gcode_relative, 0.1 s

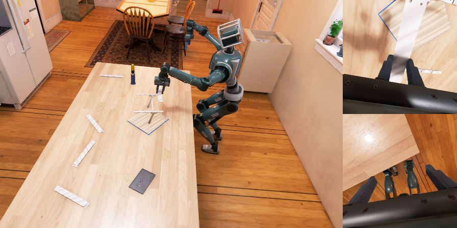R 409 -79 313, 0 0 -100, 0 -100 0, 110. L 445 592 205, 13 2 -99, 92 38 12, 30. Base. Camera 35 1938 1180, 17 -75 -64, -95 -29 9

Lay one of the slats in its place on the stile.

T2 G91 G1 X-3.3 Y8.8 Z-11.5 A-0.5 B-0.2 C0.3 S19.6
